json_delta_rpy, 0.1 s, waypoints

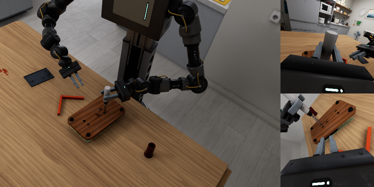R 435 -111 137, 30 82 -49, 77 -51 -38, 16. L 486 67 215, 77 -64 -4, -64 -77 0, 30. Base. Camera 1307 457 1250, -66 -17 -73, -42 89 17

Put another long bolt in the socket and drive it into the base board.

{"right": {"position": {"x": 3.1, "y": -25.7, "z": -8.3}, "rotation": {"roll": 4.4, "pitch": 10.2, "yaw": -1.6}, "grip": 0.17}, "left": {"position": {"x": 0.1, "y": 0.0, "z": -6.1}, "grip": 0.00}, "base": {"forward": 0.0, "left": 0.0, "turn_left": -0.1}}
